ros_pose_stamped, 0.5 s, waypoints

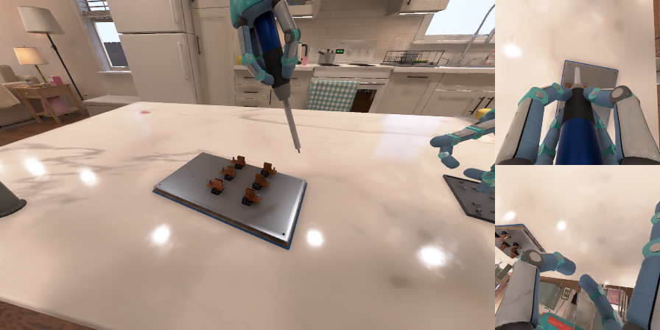R 411 -316 105, -11 55 -83, -99 -17 2, 11, tips 0 -12 111, 96 0 108, 0 12 111, -90 0 114. L 470 -17 238, -9 -38 -92, -81 -51 29, 23, tips 0 19 122, 18 0 122, 0 -18 121, -19 0 121. Base. Camera 166 7 264, 83 7 -56, 8 -100 0
right_pose: {position: {x: 0.4114, y: -0.3161, z: 0.1052}, orientation: {x: -0.729, y: 0.620, z: 0.229, w: 0.180}}
right_gripper: {position: 0.0111}
right_thumb: {thumb_x: 0.0000, thumb_y: -0.0122, thumb_z: 0.1113}
right_index: {index_x: 0.0962, index_y: 0.0000, index_z: 0.1084}
right_middle: {middle_x: 0.0000, middle_y: 0.0123, middle_z: 0.1108}
right_ring: {ring_x: -0.0898, ring_y: 0.0000, ring_z: 0.1140}
left_pose: {position: {x: 0.4702, y: -0.0170, z: 0.2382}, orientation: {x: 0.868, y: -0.454, z: 0.048, w: 0.193}}
left_gripper: {position: 0.0230}
left_thumb: {thumb_x: 0.0000, thumb_y: 0.0185, thumb_z: 0.1220}
left_index: {index_x: 0.0177, index_y: 0.0000, index_z: 0.1217}
left_middle: {middle_x: 0.0000, middle_y: -0.0179, middle_z: 0.1215}
left_ring: {ring_x: -0.0188, ring_y: 0.0000, ring_z: 0.1214}
base: {forward: 0.0000, left: 0.0000, turn_left: 0.000}

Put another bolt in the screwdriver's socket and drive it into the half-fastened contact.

right_pose: {position: {x: 0.4343, y: -0.4120, z: 0.0776}, orientation: {x: -0.741, y: 0.672, z: 0.013, w: 0.012}}
right_gripper: {position: 0.0119}
right_thumb: {thumb_x: 0.0000, thumb_y: -0.0124, thumb_z: 0.1114}
right_index: {index_x: 0.0968, index_y: 0.0000, index_z: 0.1080}
right_middle: {middle_x: 0.0000, middle_y: 0.0131, middle_z: 0.1111}
right_ring: {ring_x: -0.0959, ring_y: 0.0000, ring_z: 0.1085}
left_pose: {position: {x: 0.5130, y: 0.0582, z: 0.2112}, orientation: {x: 0.842, y: -0.539, z: -0.001, w: 0.021}}
left_gripper: {position: 0.0081}
left_thumb: {thumb_x: 0.0000, thumb_y: -0.0073, thumb_z: 0.1059}
left_index: {index_x: -0.0193, index_y: 0.0020, index_z: 0.0907}
left_middle: {middle_x: -0.0010, middle_y: 0.0191, middle_z: 0.0895}
left_ring: {ring_x: 0.0192, ring_y: 0.0020, ring_z: 0.0865}
